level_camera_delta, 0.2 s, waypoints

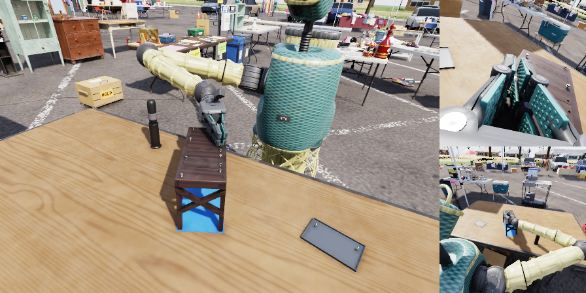R 19 346 617, 24 22 -94, -97 -1 -25, 6. Base. Camera 564, 3 53 85, 100 -5 0

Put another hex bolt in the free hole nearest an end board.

R500502499501500501506 B500500500
